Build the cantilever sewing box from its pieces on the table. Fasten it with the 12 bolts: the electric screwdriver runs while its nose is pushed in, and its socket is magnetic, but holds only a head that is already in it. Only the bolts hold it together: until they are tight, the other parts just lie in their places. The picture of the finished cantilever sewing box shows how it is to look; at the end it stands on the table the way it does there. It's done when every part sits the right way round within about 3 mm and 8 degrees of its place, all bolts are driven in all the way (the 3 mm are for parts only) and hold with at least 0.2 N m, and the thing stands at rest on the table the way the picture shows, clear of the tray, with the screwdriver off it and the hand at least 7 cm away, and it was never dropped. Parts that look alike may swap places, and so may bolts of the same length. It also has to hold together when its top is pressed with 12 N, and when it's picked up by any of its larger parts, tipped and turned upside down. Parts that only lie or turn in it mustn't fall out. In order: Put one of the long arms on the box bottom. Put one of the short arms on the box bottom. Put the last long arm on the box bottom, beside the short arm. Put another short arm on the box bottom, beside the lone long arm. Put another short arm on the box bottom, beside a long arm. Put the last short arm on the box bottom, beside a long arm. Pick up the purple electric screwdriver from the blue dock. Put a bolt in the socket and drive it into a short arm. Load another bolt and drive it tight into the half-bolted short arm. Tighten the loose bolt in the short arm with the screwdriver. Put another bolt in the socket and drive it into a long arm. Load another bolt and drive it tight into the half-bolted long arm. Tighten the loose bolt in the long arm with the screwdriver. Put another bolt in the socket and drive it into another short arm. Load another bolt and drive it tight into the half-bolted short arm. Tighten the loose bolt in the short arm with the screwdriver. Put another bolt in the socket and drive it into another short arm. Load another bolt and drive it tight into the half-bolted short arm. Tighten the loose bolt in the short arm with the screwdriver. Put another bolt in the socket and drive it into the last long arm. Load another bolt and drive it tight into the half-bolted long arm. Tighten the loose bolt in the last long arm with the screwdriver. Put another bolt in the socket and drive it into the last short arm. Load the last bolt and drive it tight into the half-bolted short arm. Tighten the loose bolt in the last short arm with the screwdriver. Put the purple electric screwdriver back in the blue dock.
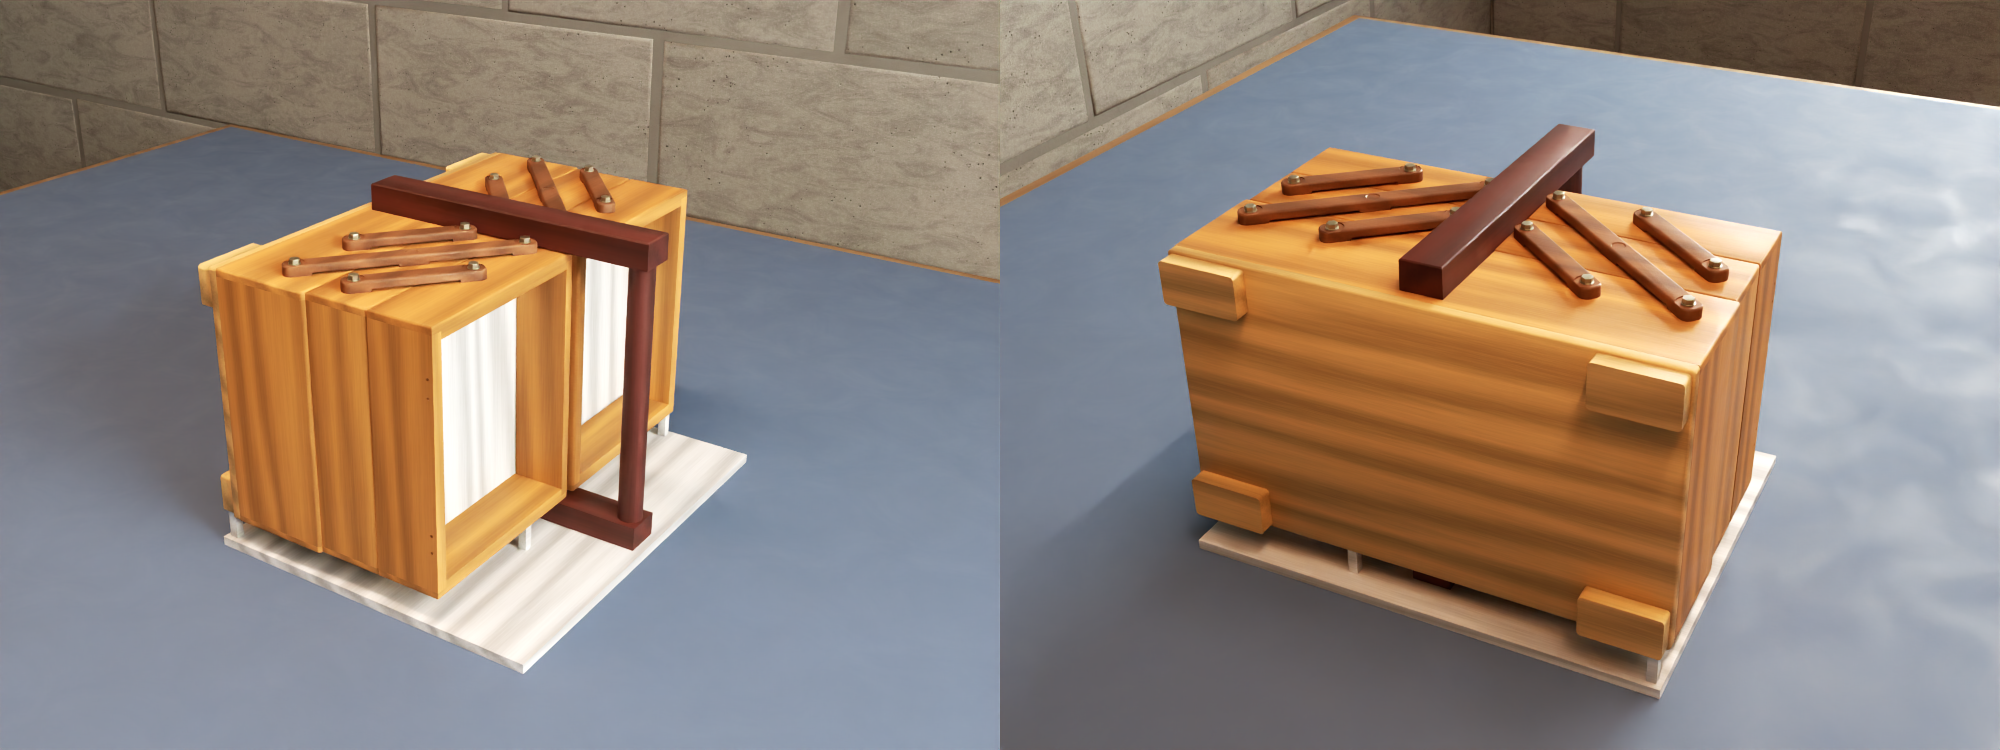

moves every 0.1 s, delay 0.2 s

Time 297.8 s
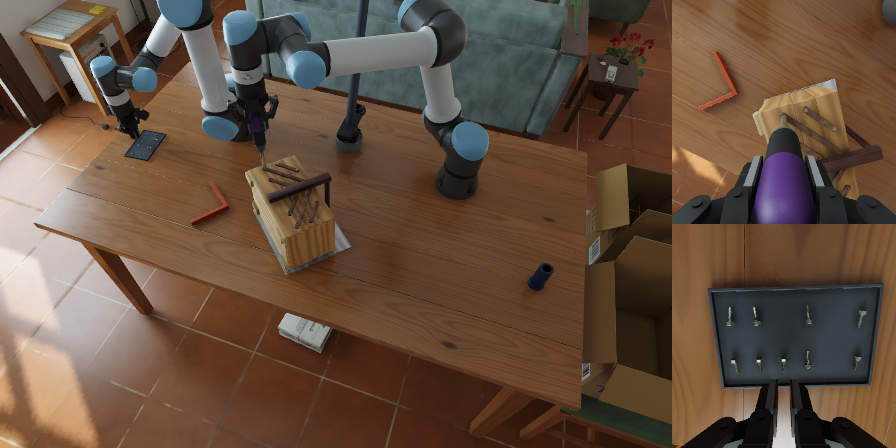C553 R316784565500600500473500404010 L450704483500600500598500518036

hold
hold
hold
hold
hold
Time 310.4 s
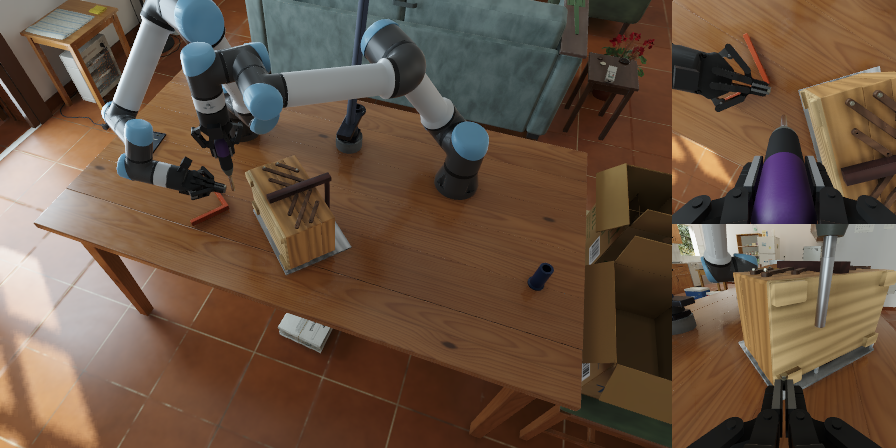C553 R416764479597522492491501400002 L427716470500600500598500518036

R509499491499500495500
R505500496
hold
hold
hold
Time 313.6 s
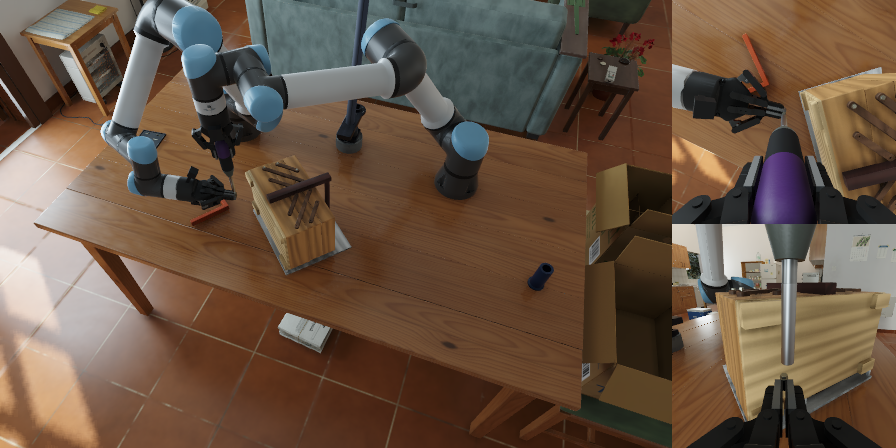C553 R424763472599510492492500400002 L427718472500600500598500518035

L500503500
R500499500 L500503500
L500503500
L500504500
hold
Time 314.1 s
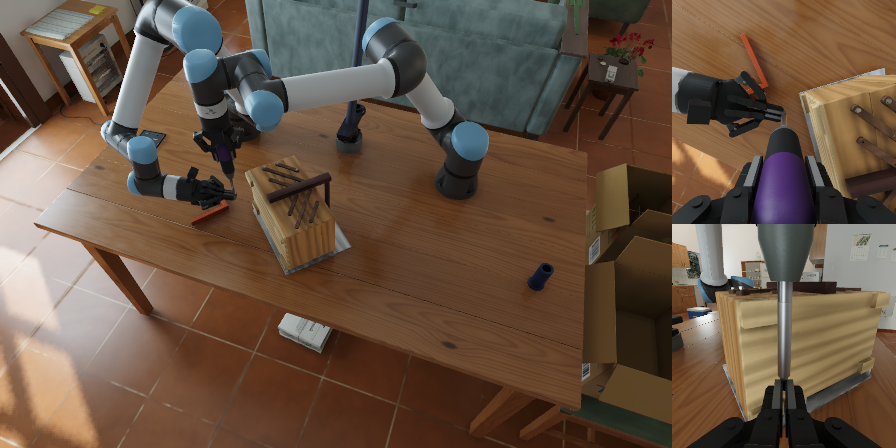C553 R424764472599511492492500400002 L427721472500600500598500518035

L500504500
hold
L500504500
hold
hold
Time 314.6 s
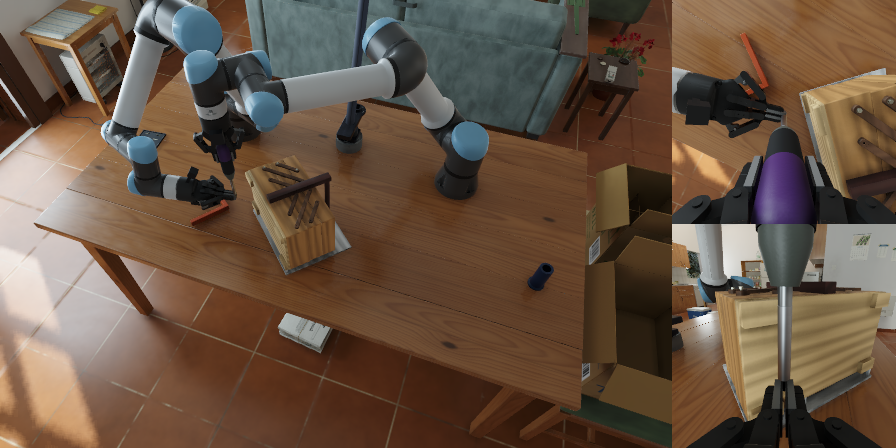C553 R424764472599511492492500400002 L427721472500600500598500518036

hold
hold
L500501500
L500499500
L500499500
hold
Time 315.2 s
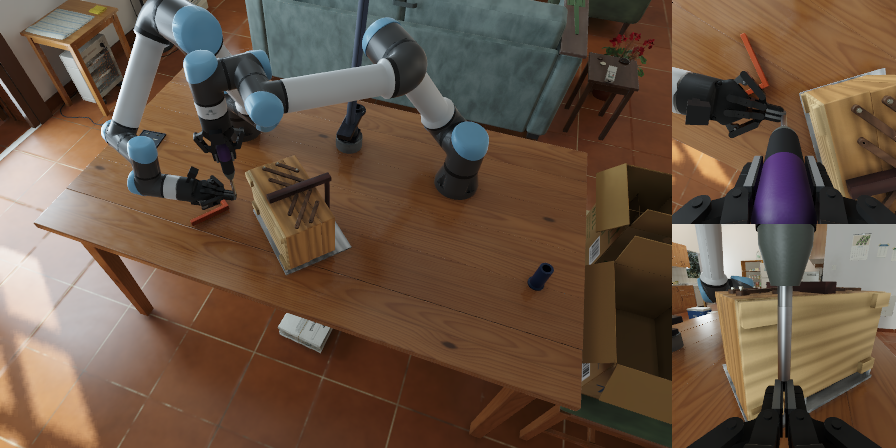C553 R424763472599511492492500400001 L427721472500600500598500518036

hold
hold
hold
hold
hold
R500499500500500499500
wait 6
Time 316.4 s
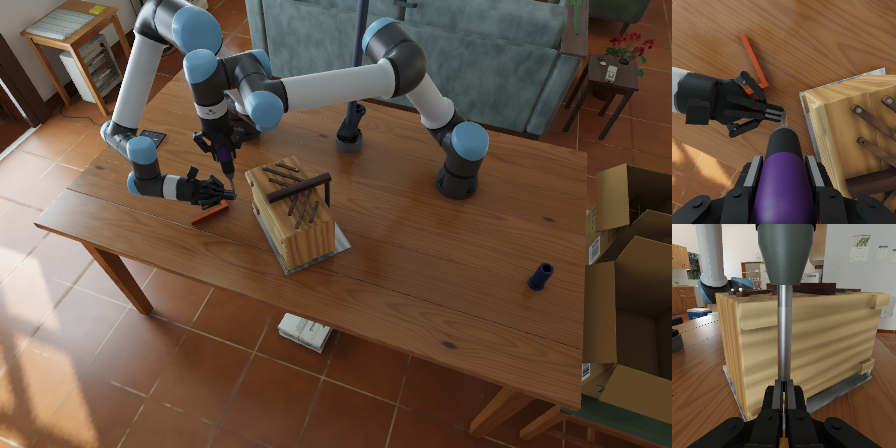C553 R424763472599510492492500400001 L427721472500600500598500518035

hold
R500500500500500500514
R500500500500500500504
hold
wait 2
R497500501 L500496500
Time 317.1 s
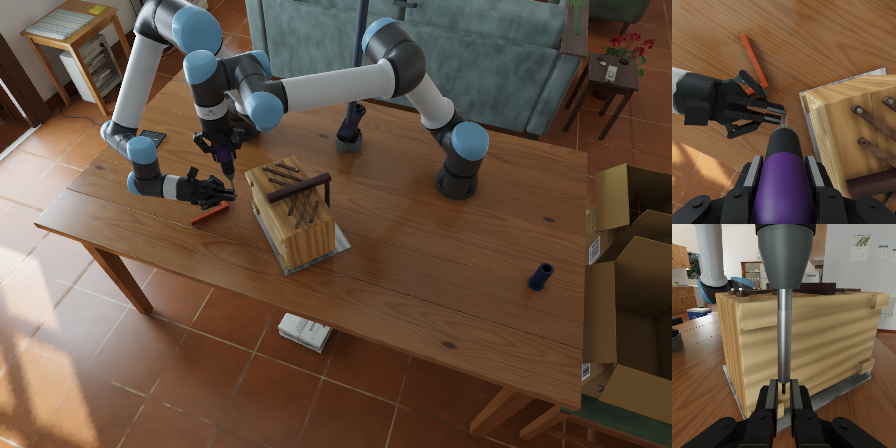C553 R424763472599510492492500400010 L426721472500600500598500518035

R494500501 L500494500
R487500504500500502500 L500489500
R479500508501500504500 L501483500
R472501515501501507500 L502474500
R466502521502501511500 L503466499
R463503528503501514500 L510460498
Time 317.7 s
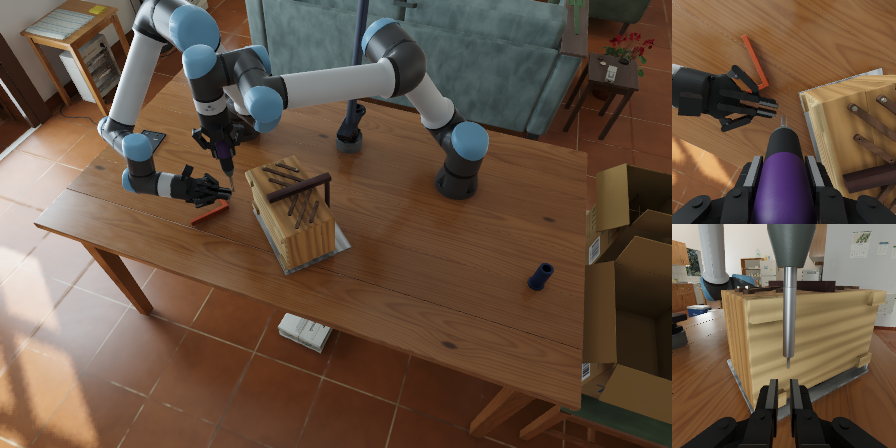C553 R418763474599513492491500400010 L427717472500600500598500518036

R461504533503501515500 L518459498
R462504535503501516500 L529464500
R462503537503501516500 L540471501
R463503536503501516500 L547478501
R462503536503500517500 L551483500
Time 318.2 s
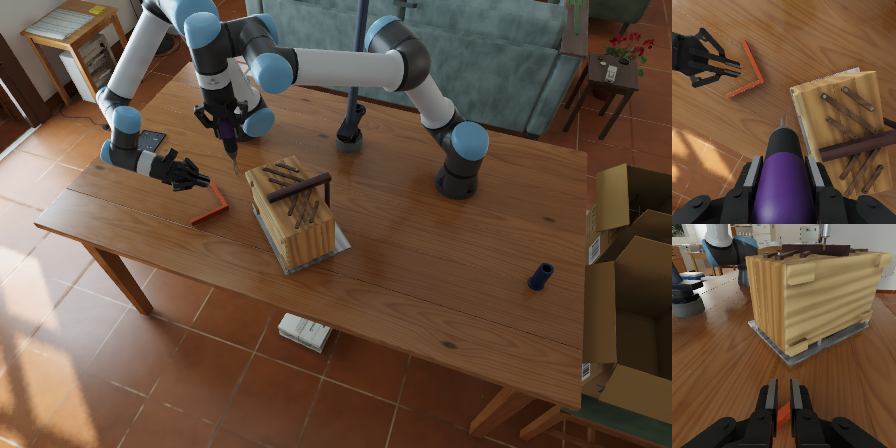C553 R398765490592537489488502401010 L435697471500600500598500518035

R463503535503500517500 L551486500
R464503535503501517500 L552487502
R465503536504501516500 L551491500
R463503537504500516500 L549496498
R463505537504500516500 L539505498
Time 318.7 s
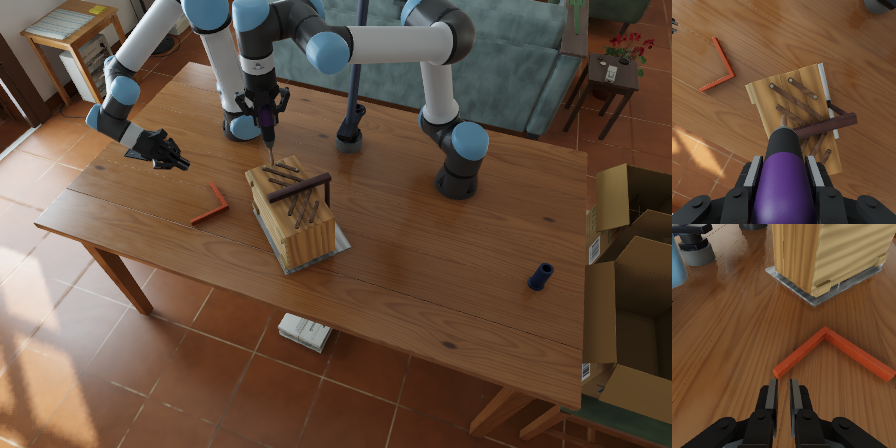C553 R377767510577562488484502401010 L462689472500600500598500518035

R464507536503500517500 L527511500
R464507537503501517500 L514516499
R463505539504501516500 L505516498
R463504540504501516500 L501513498
R463504540504501517500 L500507499
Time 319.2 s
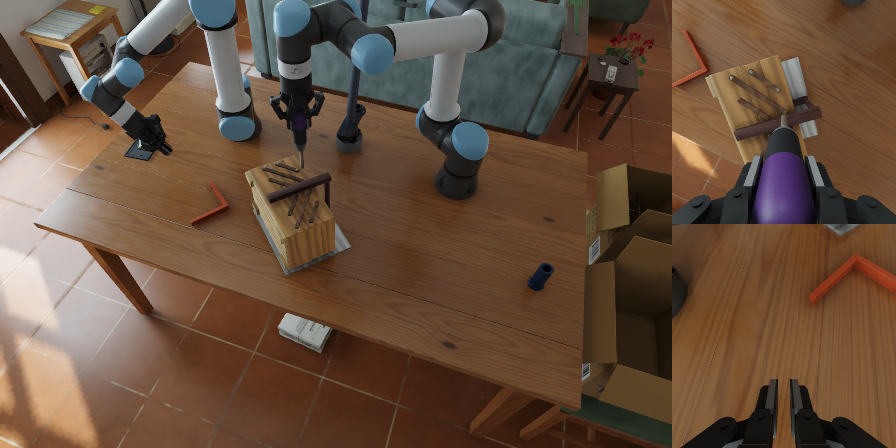C553 R357770530556583490480502402010 L481693471500600500598500518035

R463505539504501517500 L500503500
R463506538504501517500
R462507537504501517500
R461508537504501516500
R464511535503501515500
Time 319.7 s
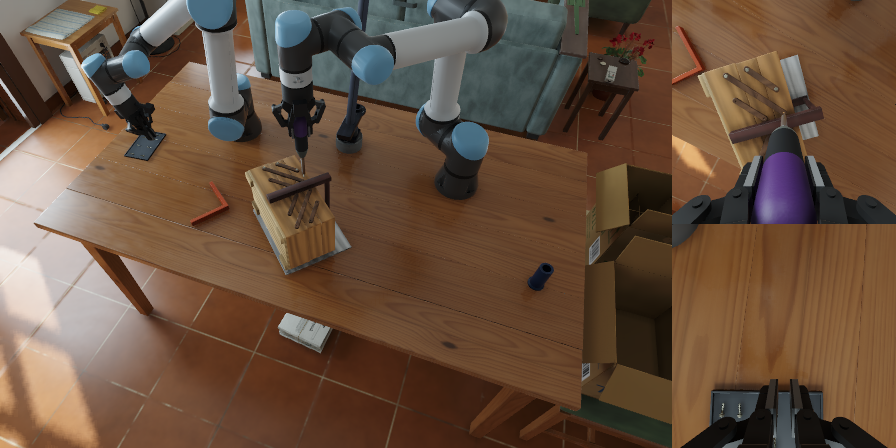C553 R337772552529596494476501403010 L481697470500600500598500518035

R469515530503501514500
R477517522503500511500
R485516514502500508500
R492513507
R497510502501500503500
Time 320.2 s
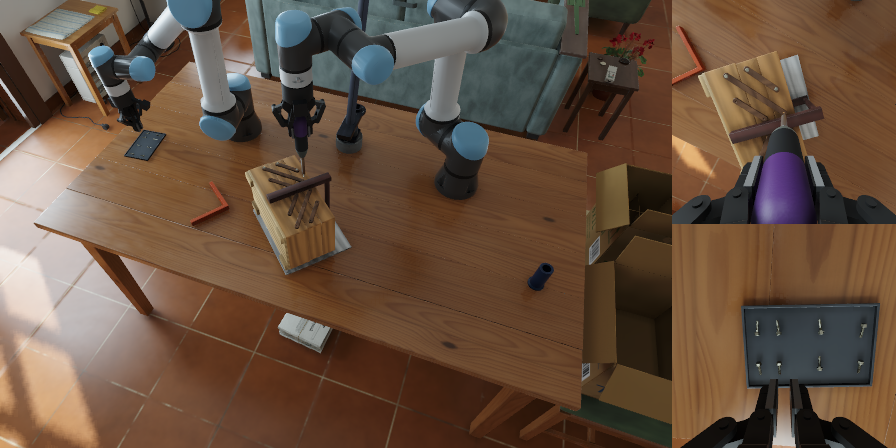C553 R319779569505600498474500403010 L481697470500600500598500518035

hold
R500502499
R500500500500500500500
hold
R500500500
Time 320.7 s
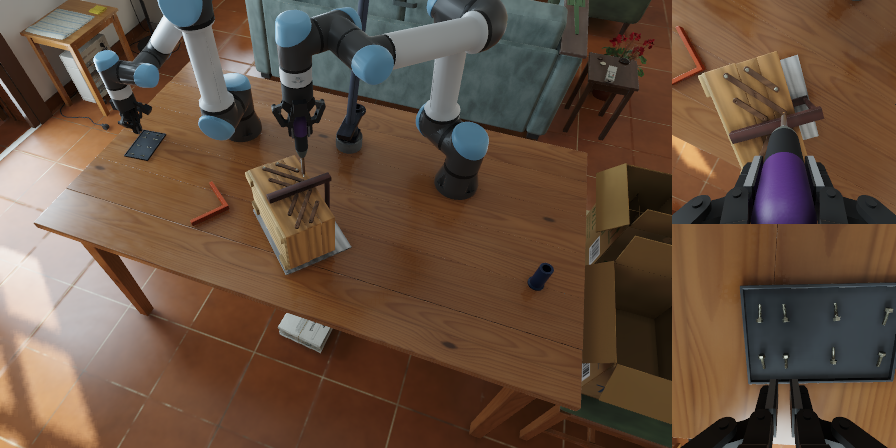C553 R317783571500600500474500403010 L481697470500600500598500518035

hold
hold
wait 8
L499500500
L499501500
L499503500
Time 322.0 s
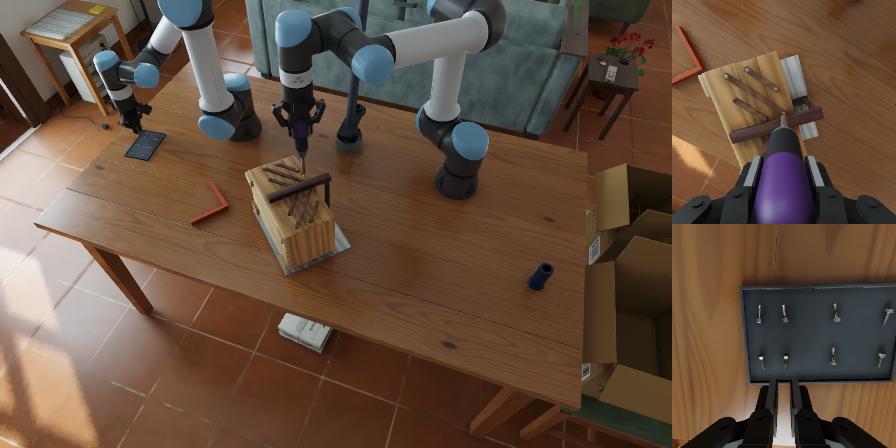C553 R317783571500600500474500403010 L481697470500600500598500518035

L500504500
L500504500
L500503500
L500504500
L500504500
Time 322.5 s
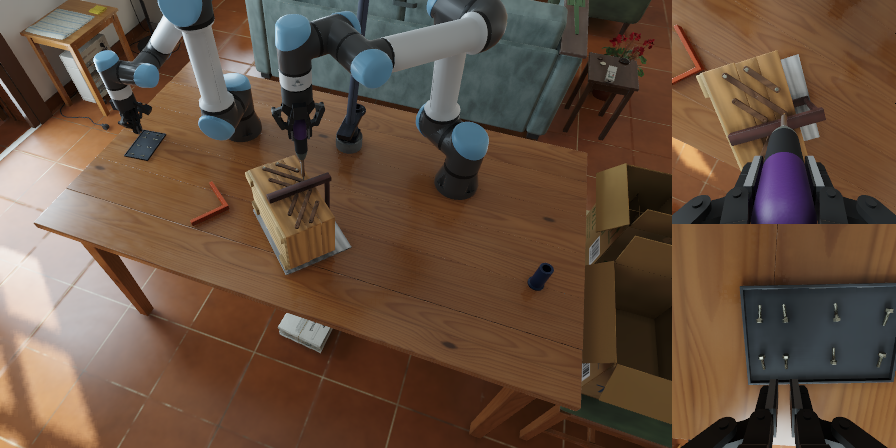C553 R317783571500600500474500403010 L481699470500600500598500518035

L500503500
L500503500
L500503500
L500503500
L500503500
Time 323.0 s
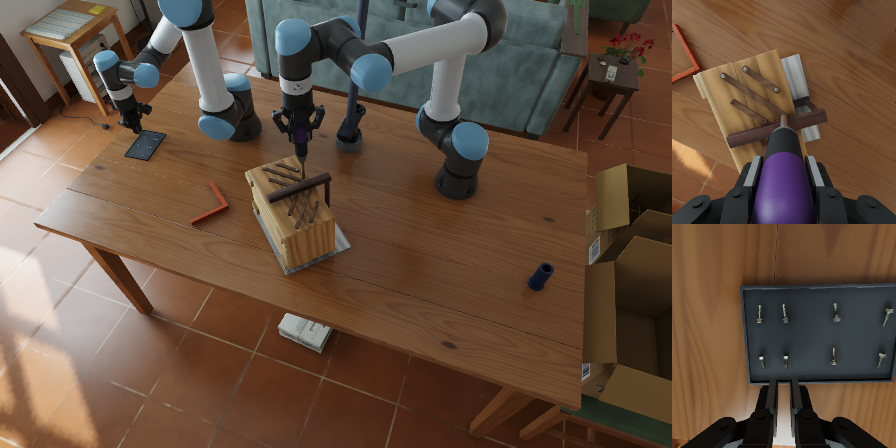C553 R317783571500600500474500403010 L481702470500600500598500518035

L500503500
L500502500
L500499500
hold
hold
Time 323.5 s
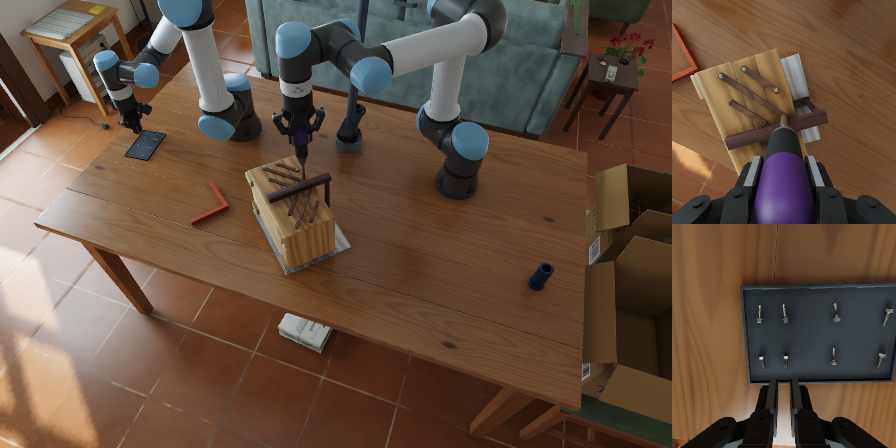C553 R317783571500600500474500403010 L481703470500600500598500518035

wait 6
L500501500
L500503500
L500504500
L500505500
hold
hold
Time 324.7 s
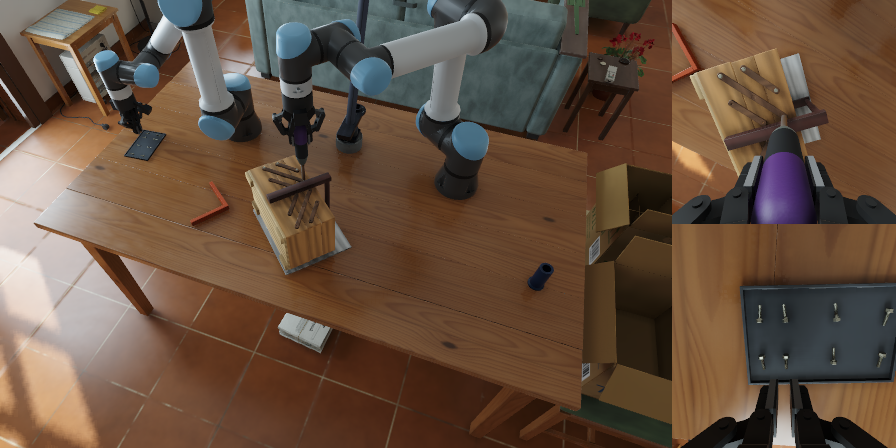C553 R317783571500600500474500403010 L481704470500600500598500518035

hold
hold
hold
hold
hold
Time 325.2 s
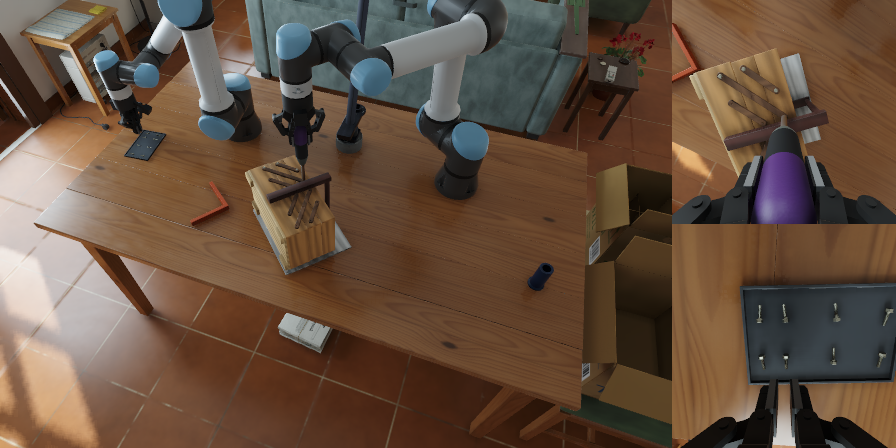C553 R317783571500600500474500403010 L481704470500600500598500518035

hold
hold
hold
hold
hold
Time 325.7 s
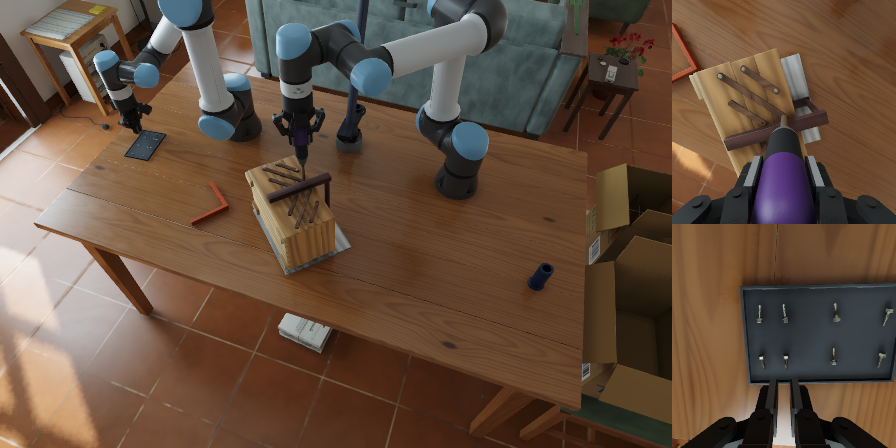C553 R317783571500600500474500403010 L481704470500600500598500518035

hold
hold
hold
hold
hold
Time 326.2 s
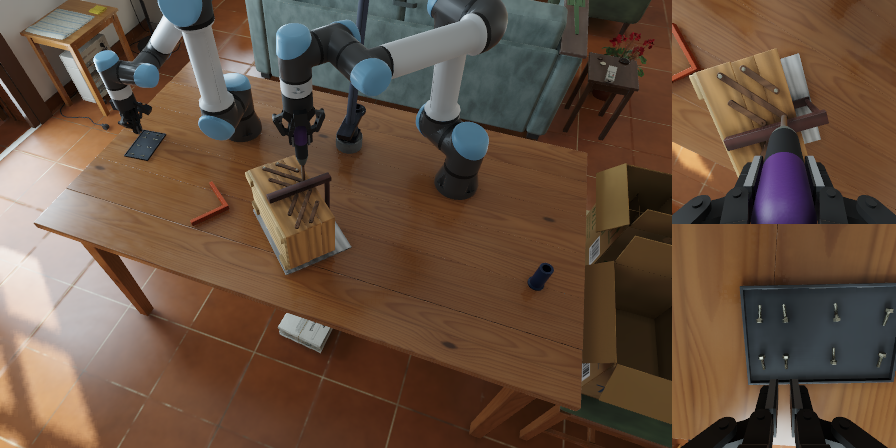C553 R317783571500600500474500403010 L481704470500600500598500518035

L500503500
L500504500
L500504500
hold
L500504500
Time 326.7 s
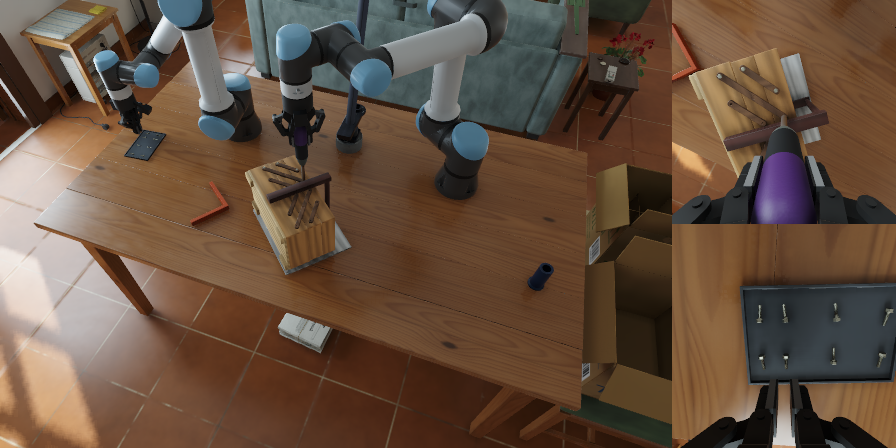C553 R317783571500600500474500403010 L481705470500600500598500518035

hold
hold
hold
L500504500
hold
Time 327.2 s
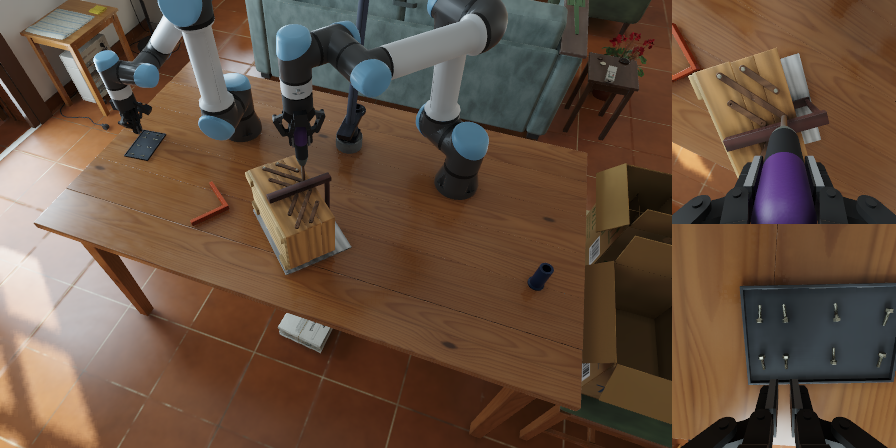C553 R317783571500600500474500403010 L481705470500600500598500518035

L500504500
L500504500
L500504500
hold
L500504500
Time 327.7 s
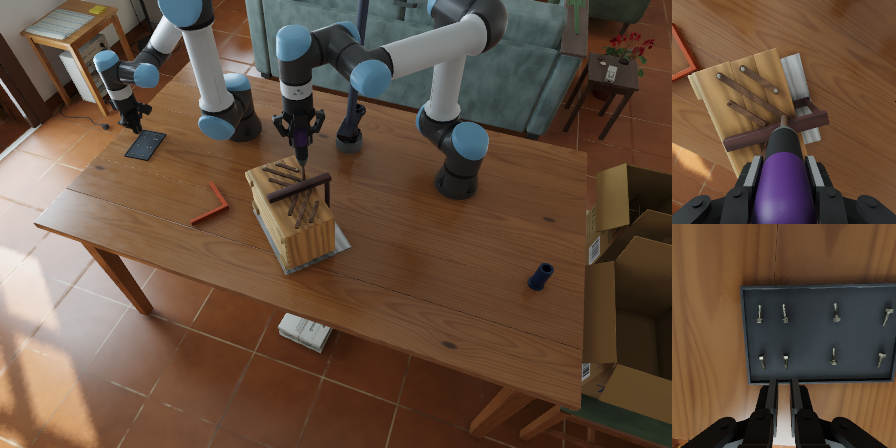C553 R317783571500600500474500403010 L481705470500600500598500518035

hold
L500504500
hold
L500504500
hold
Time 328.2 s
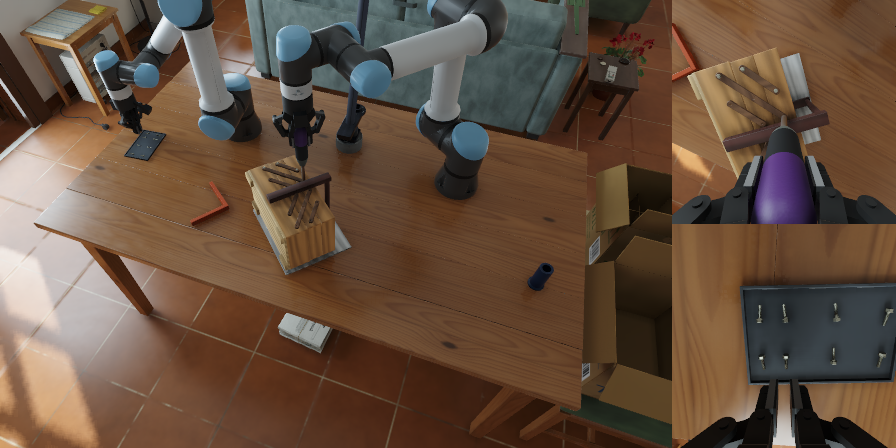C553 R317783571500600500474500403010 L481705470500600500598500518035

L500505500
hold
L500504500
hold
hold
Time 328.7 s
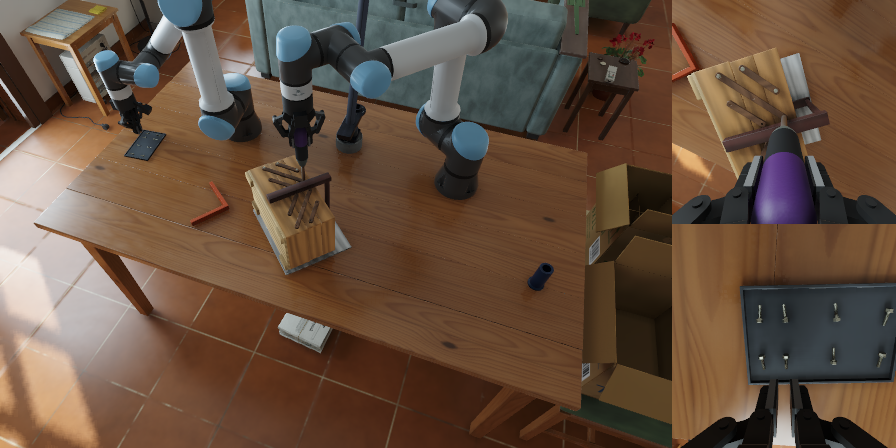C553 R317783571500600500474500403010 L481706470500600500598500518035

hold
hold
L500504500
hold
hold
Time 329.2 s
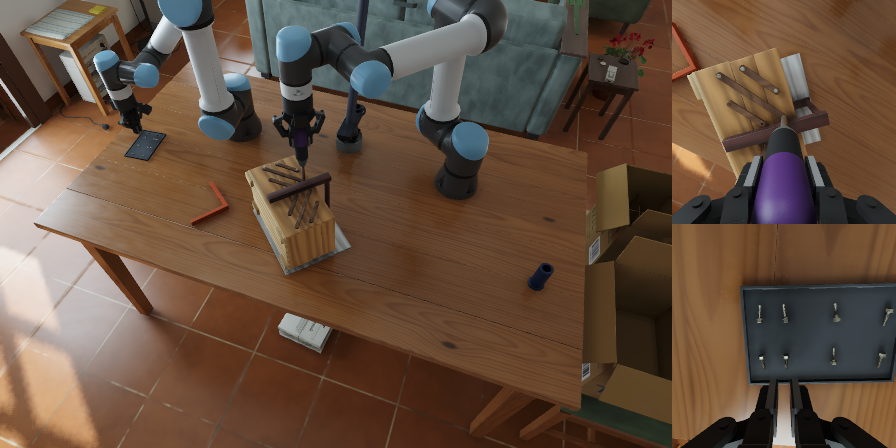C553 R317783571500600500474500403010 L481706470500600500598500518035

hold
hold
hold
hold
hold
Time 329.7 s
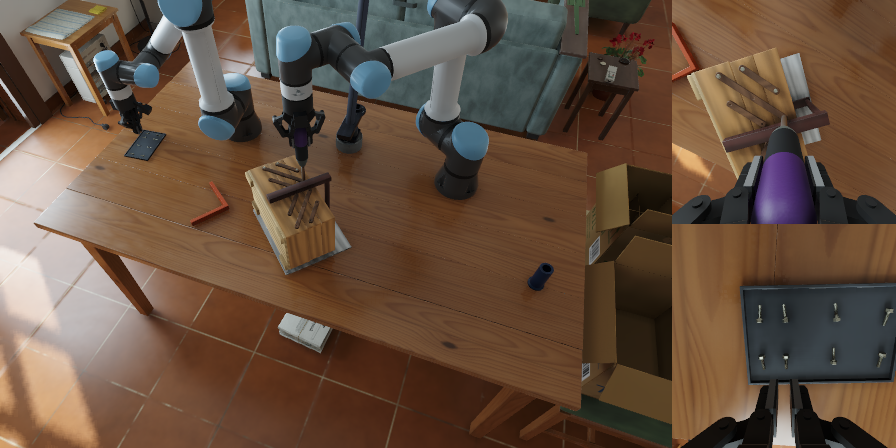C553 R317783571500600500474500403010 L481706470500600500598500518035

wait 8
L500503500
L500501500
L500497500
L500492500
L496487502
L489481505
L479484509
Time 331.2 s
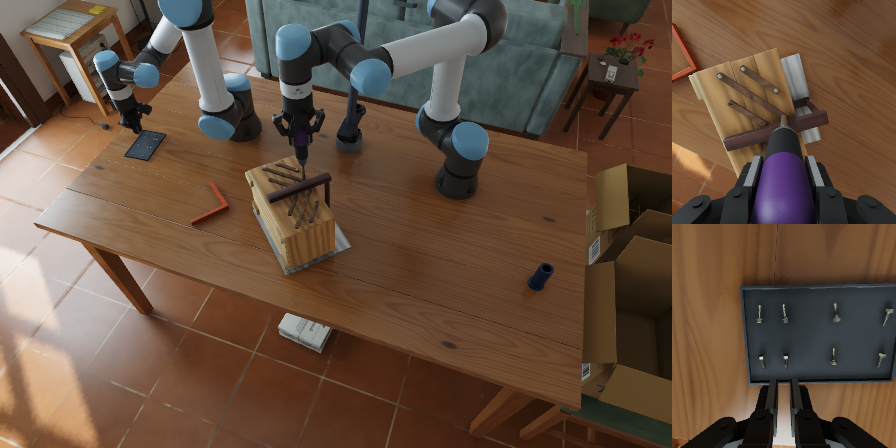C553 R317783571500600500474500403010 L481704470500600500598500518036

L470489513
L465497515
L462502517
L464504517
L468504515
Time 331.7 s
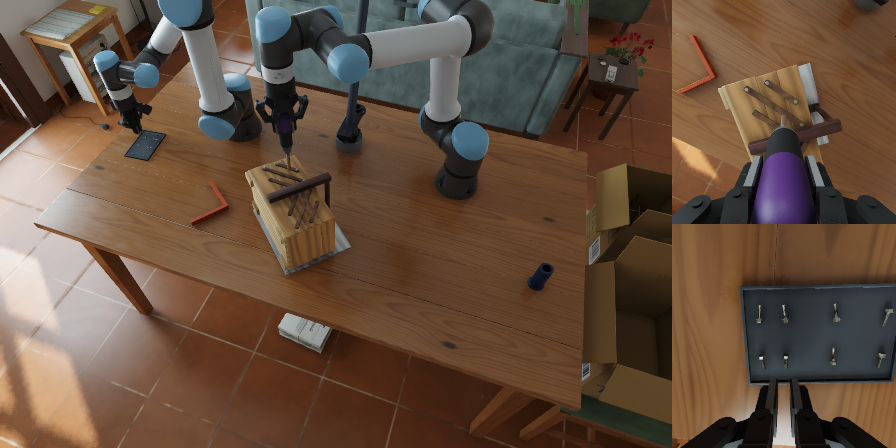C553 R317783571500600500474500403010 L468698476500600500598500518036

L475503511
L481503508
L488502505
L493502503
L496499502
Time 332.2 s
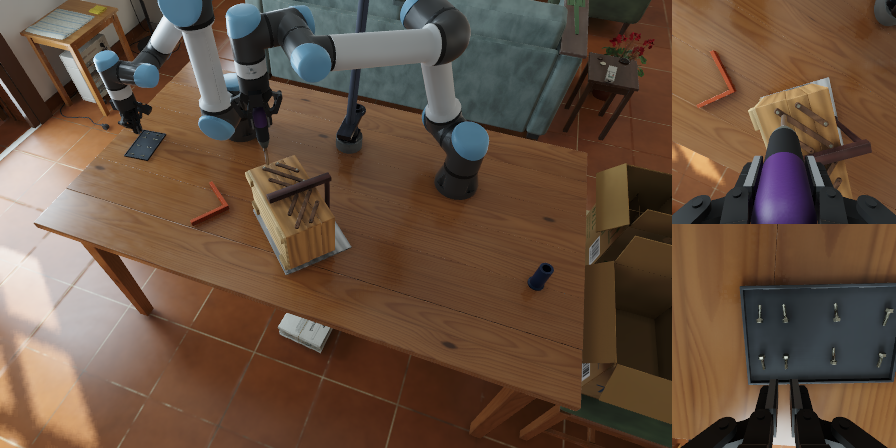C553 R317783571500600500474500403010 L452700483500600500598500518036

hold
L500499500
hold
hold
hold
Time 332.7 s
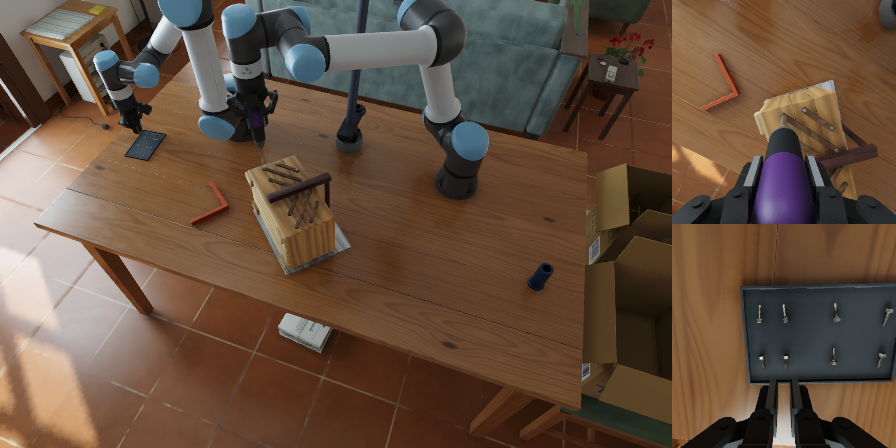C553 R317783571500600500474500403010 L450701484500600500598500518035

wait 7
L500501499
L500504497
L500506497
L500508499
L500508500
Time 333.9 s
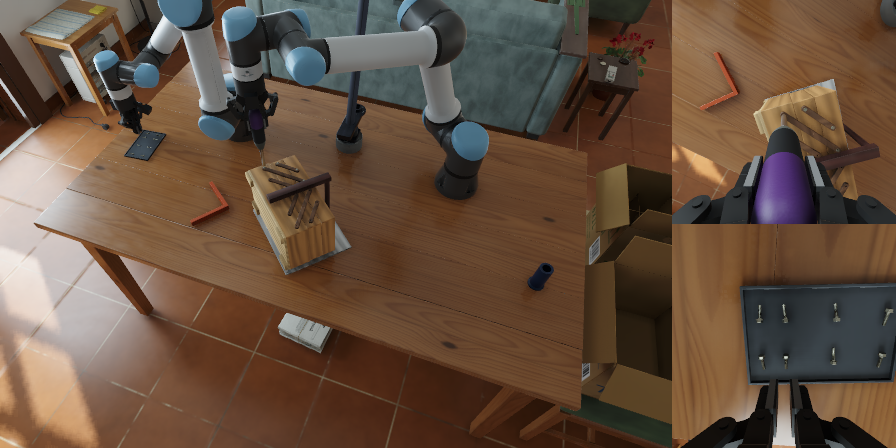C553 R317783571500600500474500403010 L450702483500600500598500518035

L500507500
L500507500
hold
L500505500
hold
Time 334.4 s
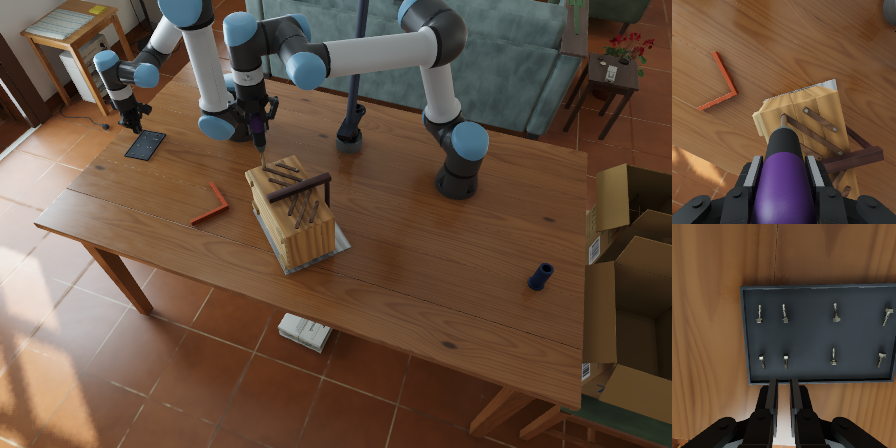C553 R317783571500600500474500403010 L450705483500600500598500518035

L500505500
L500505500
hold
hold
hold
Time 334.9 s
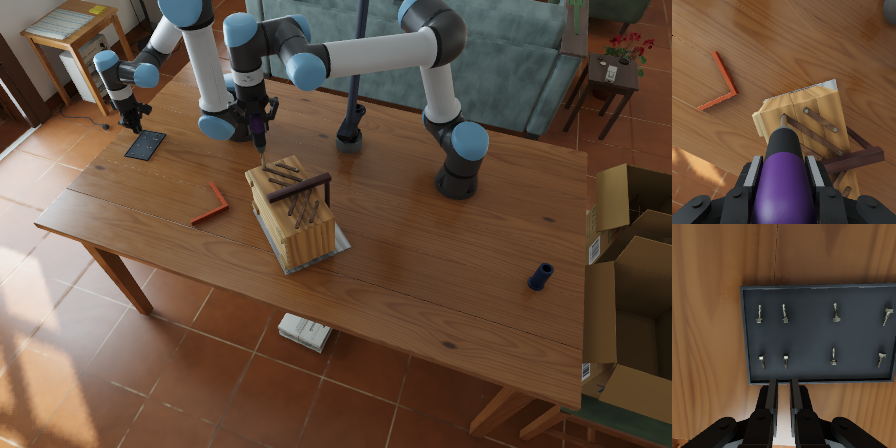C553 R317783571500600500474500403010 L450705483500600500598500518035

hold
L500505500
hold
hold
R501501499
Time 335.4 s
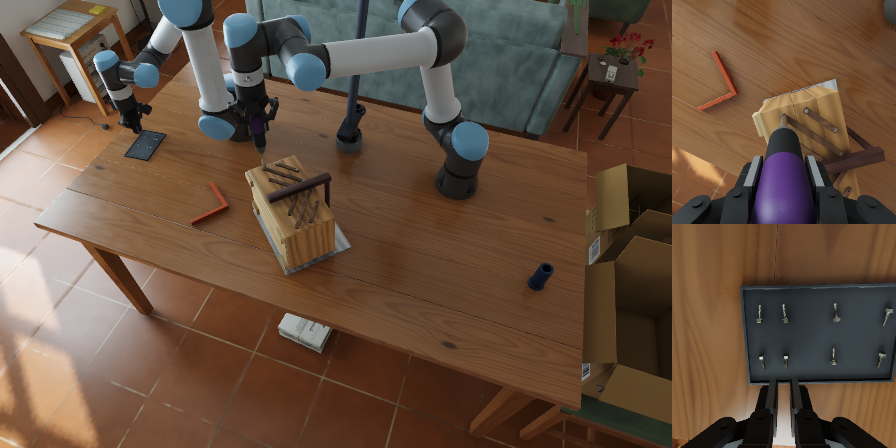C553 R317783571500600500474500403010 L450706483500600500598500518035

R502503499
R503504499
R503504499 L500505500
R503504498
R503504498
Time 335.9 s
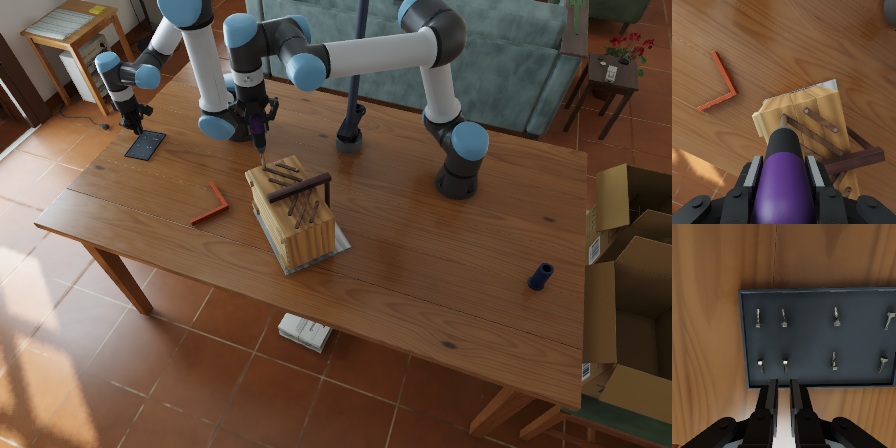C553 R318785571500600500474500403010 L450706483500600500598500518036

R502504499
R501505500
R500505500
R500505500
R500505500
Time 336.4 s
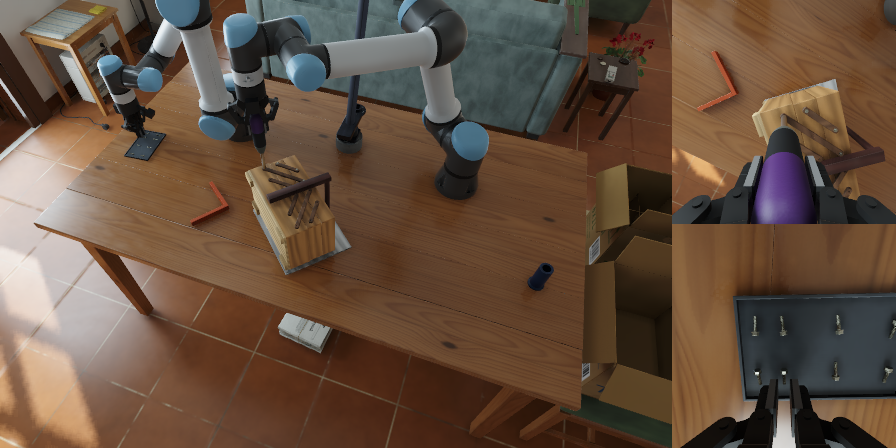C553 R319787570501600500474500403010 L450706483500600500598500518035

R500505500
R500505500
R500504500501500501490
R500500500500500500500
hold
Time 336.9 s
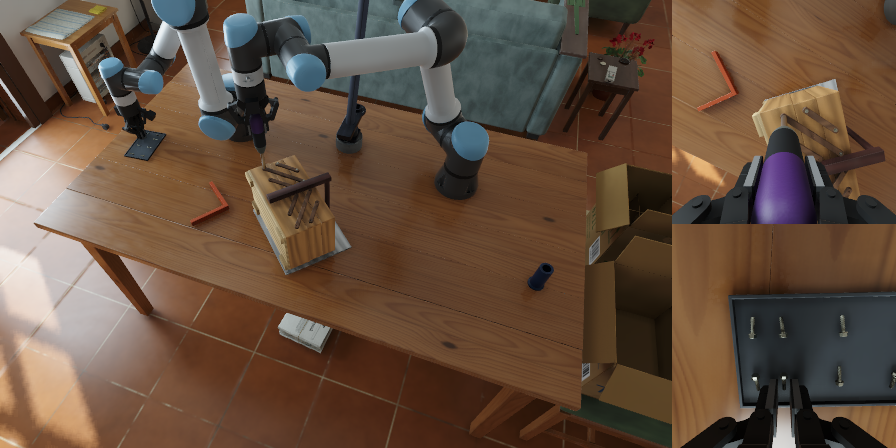C553 R319789570500600500474500403010 L450706483500600500598500518035

hold
hold
hold
hold
hold
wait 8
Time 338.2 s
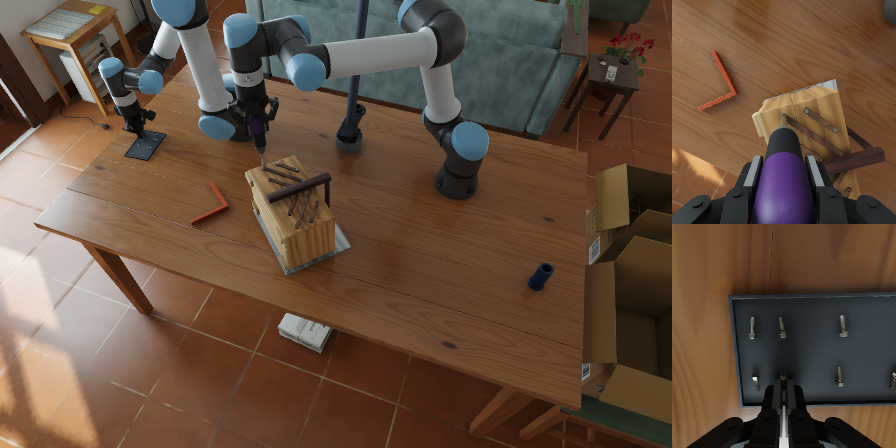C553 R319789570500600500474500403002 L450706483500600500598500518035

hold
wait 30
R501498499 L500503500
R502495498500500499500 L500501500
R507491493500500497500 L500496500
R515487487499499495500 L500491501
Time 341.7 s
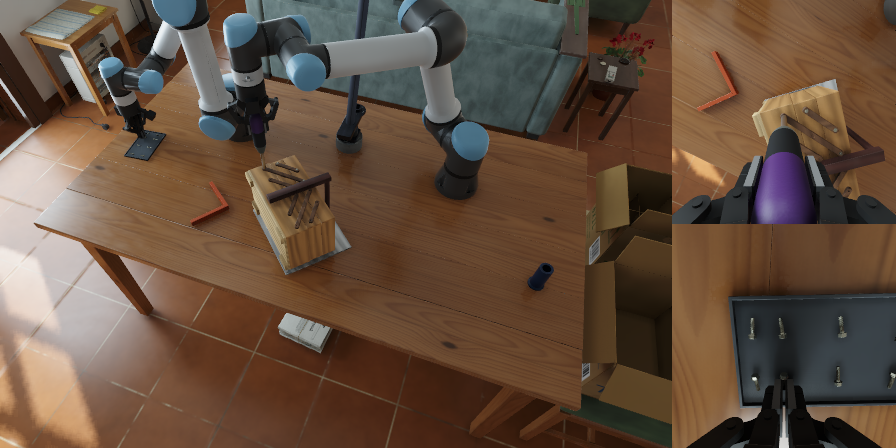C553 R319788570501600500474500403002 L450705483500600500598500518035

R522485480498499491500 L493486497
R529485474498499488500 L483480491
R534487469498499485500 L473485484
R536490466497499484500 L464491479
R536492465496498484500 L462503478
